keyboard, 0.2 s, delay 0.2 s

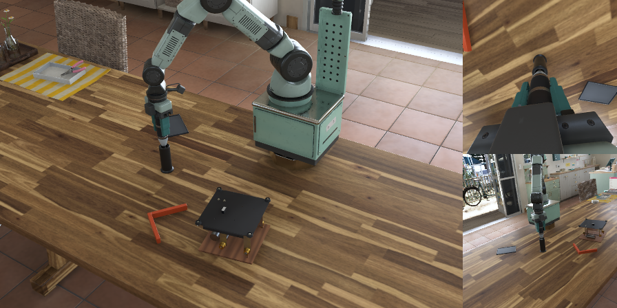R -284 1087 1692, 0 100 -1, -65 1 76, 37. Camera 1263, -2 58 82, 100 4 0

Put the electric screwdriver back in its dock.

> f4 x10
